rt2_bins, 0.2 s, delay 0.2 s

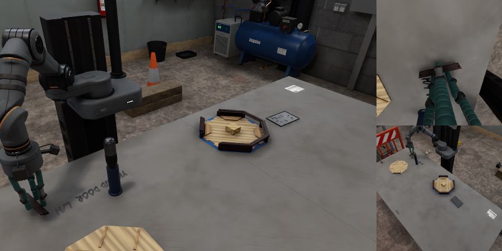R 411 -391 37, 0 0 -100, -76 -65 0, 32. Base. Camera 1183 -471 715, -63 58 -52, 66 75 4

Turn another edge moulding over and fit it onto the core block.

0 128 128 128 128 128 128 210 128 157 128
